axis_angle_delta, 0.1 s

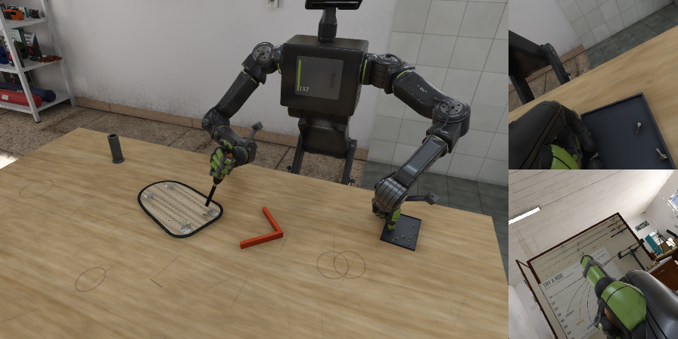R 620 -101 221, 81 59 -2, 53 -71 47, 0, tips 66 95 80, 22 35 71, 5 30 62, -11 29 65, -29 44 74. L 409 333 -2, -2 14 -99, 99 14 0, 3, tips 18 -34 106, 18 -60 108, 7 -43 74, -10 -40 66, -21 -39 60. Base. Camera 1330 255 728, -78 -32 -54, -38 93 0

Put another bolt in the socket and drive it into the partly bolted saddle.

right position: 0.0 0.0 0.0; rotation: -0.85 0.53 0.00 0.3; thumb: -0.2 0.1 0.1; index: 0.0 0.1 -0.4; middle: 0.0 0.2 -0.4; ring: 0.0 0.2 -0.4; little: 0.0 0.0 -0.2
left position: 0.0 -0.1 -0.2; rotation: -0.30 -0.91 0.28 0.1; gripper: 0.0; thumb: 0.1 -0.3 -0.2; index: 0.1 0.3 -0.2; middle: 0.0 0.0 -0.2; ring: 0.0 0.0 -0.1; little: 0.0 -0.1 -0.1
base: 0.0 0.0 0.0
